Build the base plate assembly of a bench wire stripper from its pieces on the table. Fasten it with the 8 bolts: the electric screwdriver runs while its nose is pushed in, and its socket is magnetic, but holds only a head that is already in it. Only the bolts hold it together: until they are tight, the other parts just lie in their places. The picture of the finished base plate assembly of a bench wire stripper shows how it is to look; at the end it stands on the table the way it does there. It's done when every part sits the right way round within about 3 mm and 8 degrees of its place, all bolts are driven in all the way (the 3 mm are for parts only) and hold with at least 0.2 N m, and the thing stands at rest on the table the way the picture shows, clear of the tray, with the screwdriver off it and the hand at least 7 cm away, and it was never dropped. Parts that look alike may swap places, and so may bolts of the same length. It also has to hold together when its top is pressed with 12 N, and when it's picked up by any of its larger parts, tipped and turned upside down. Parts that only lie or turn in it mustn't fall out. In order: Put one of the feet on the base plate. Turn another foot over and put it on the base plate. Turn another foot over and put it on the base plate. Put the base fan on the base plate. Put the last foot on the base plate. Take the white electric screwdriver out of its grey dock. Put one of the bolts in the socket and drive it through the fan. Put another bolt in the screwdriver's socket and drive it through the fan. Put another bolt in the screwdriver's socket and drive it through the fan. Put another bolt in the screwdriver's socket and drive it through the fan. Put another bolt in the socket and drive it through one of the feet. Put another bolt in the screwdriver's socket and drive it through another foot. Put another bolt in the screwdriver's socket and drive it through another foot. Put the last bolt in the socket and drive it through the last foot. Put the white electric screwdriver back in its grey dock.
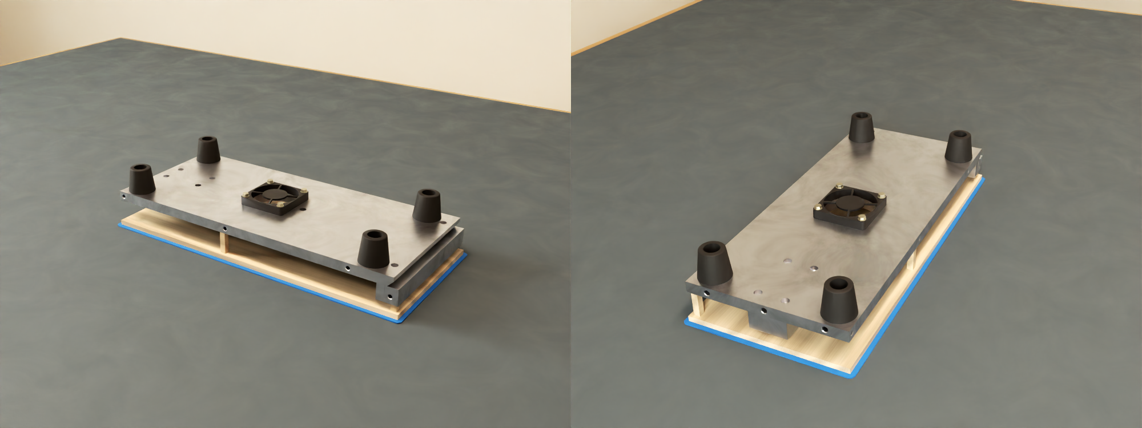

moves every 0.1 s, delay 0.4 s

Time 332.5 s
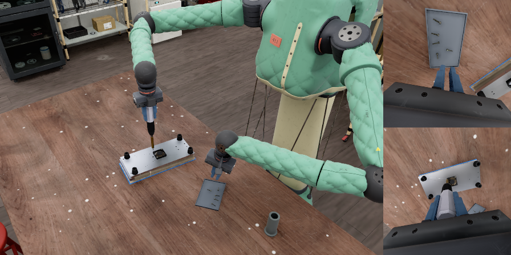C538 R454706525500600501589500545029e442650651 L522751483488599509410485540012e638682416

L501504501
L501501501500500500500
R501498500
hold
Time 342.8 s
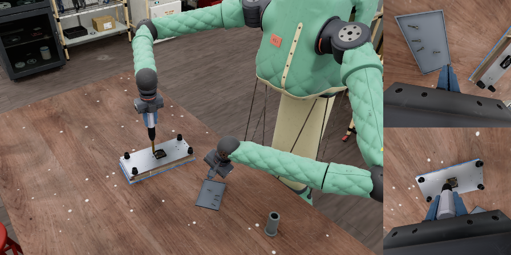C538 R454713525500600501589500545029e444659651 L515750485470592526436461566002e644681416

L483485506497518529500
L486486506496514526500
L486484505495513526500
L487485506495512526500
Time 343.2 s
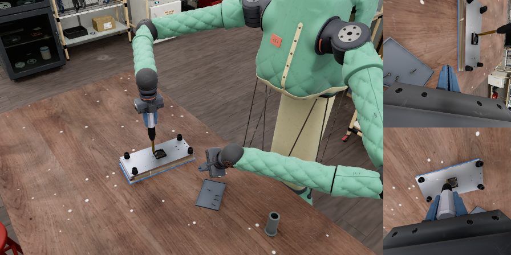C538 R454713525500600501589500545029e444659651 L506742489447572545492443582002e650681416

L488485507495510527500
L488486507494509528500
L487485507493508529500
L487486506493507530500
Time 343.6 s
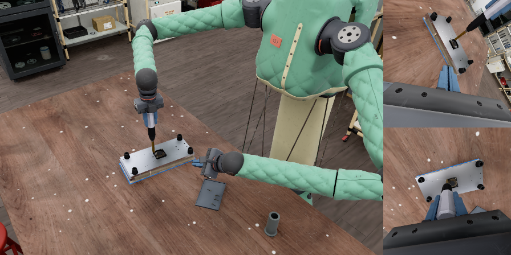C538 R454713525500600502589500545029e444659651 L499736491434551556534454582002e651684417

L490489504494504524500
L495493503496502515500
L498495502498501507500
L499498502500500503500
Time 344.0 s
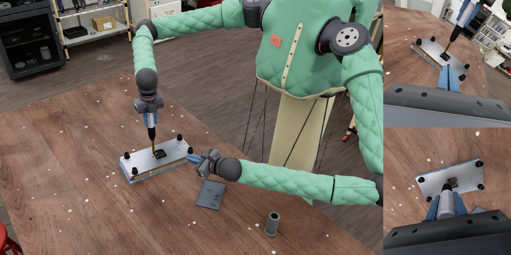C538 R454713525500600501589500545029e444659651 L493730493427528562559480578002e655701426

hold
L501499501
hold
hold
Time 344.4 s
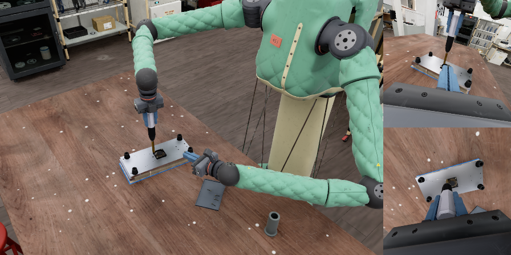C538 R454713525500600501589500545029e444659651 L490727494425514564565501576002e656716437

hold
hold
hold
hold
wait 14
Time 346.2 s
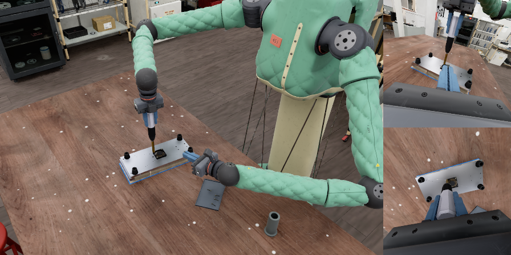C538 R454713525500600501589500545029e444659651 L490727494424513564565501576002e656717438

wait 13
R501501500
R500499500
R500497500
R500494500
R501488500
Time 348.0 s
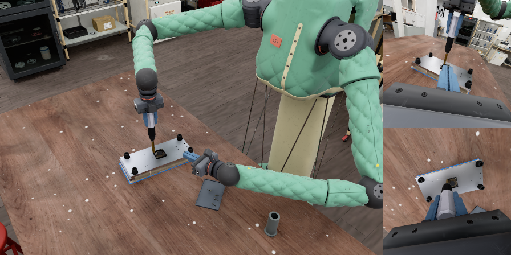C538 R454713525500600501589500545029e444659651 L490727494424513564565501576002e656717438

R502481499
R505474497
R511471493
R518467486
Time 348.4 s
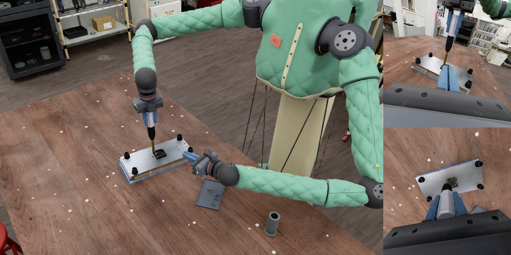C538 R454712525500600502589499545029e444659651 L490727494424513564565501576002e656717437

R525466480
R531465476
R533467476e498489463
R534466475
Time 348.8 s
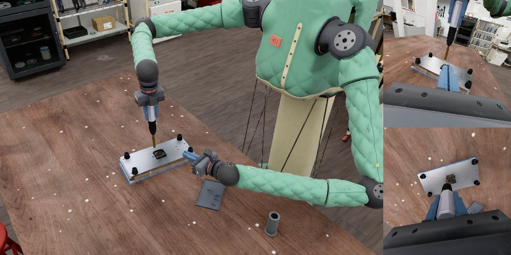C538 R457702522499600501589500545029e443655649 L490727494424513564565501576002e656716437

R532467475
R530471477
R527476478e500481467
R524486480e500476472
